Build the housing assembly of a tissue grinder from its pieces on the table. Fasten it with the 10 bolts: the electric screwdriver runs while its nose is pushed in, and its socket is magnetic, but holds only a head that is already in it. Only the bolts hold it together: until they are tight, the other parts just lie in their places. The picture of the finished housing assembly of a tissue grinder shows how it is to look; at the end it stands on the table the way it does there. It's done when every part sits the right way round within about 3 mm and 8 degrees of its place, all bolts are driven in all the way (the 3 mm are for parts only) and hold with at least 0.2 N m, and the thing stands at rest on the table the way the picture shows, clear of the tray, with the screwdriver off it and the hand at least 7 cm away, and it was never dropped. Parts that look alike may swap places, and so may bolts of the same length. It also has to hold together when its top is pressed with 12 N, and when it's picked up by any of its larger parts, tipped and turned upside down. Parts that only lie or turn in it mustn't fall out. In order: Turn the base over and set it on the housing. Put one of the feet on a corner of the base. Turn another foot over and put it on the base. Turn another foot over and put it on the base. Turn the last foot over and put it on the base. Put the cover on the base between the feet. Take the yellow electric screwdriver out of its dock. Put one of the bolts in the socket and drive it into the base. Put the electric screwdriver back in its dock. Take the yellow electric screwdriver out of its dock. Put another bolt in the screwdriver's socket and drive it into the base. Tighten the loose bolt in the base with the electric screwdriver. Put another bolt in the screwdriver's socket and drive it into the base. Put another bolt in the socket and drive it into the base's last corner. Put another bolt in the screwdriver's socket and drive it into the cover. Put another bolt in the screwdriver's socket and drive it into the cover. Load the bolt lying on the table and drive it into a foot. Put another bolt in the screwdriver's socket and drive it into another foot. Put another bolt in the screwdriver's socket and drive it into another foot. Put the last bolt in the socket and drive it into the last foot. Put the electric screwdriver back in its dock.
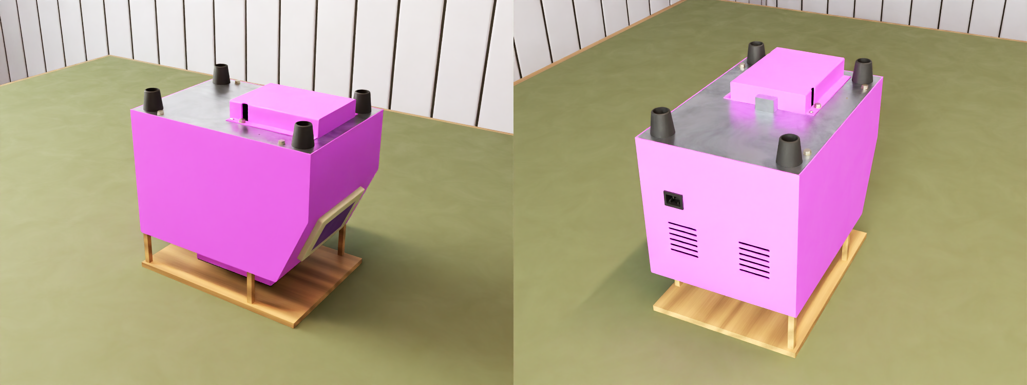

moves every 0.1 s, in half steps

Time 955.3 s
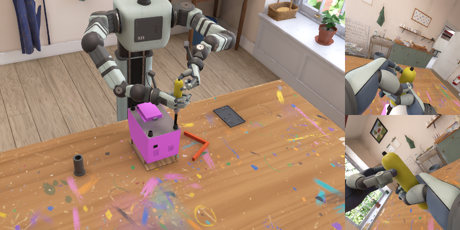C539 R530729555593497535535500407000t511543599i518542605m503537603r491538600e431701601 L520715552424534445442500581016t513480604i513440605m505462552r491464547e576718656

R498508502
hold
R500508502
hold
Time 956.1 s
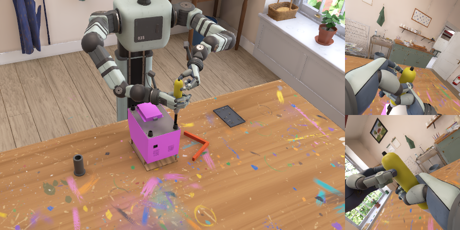C539 R530729555594497535535500406000t511543599i518542605m503537603r491538600e431702601 L520715552424534445442501581015t513479604i513440605m505462552r491464547e576718657

L500502500
hold
R500508502
hold
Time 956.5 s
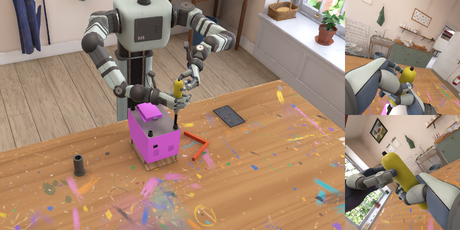C539 R530729555593497535535500406000t511543599i518542605m503537603r491538600e431702601 L520715552424534445442501581015t513480604i513440605m505462552r491464547e576718657

L500502502
hold
hold
hold
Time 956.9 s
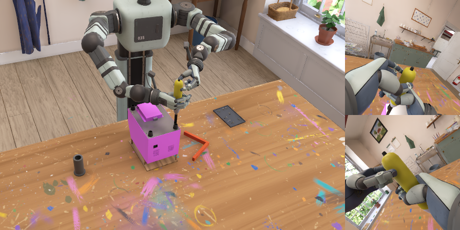C539 R530729555593497535535500406000t511543599i518542605m503537603r491538600e431702601 L520716552424534445442501581015t513479604i513440605m505462552r491464547e576718657

hold
Ri498478487
hold
Ri498479488
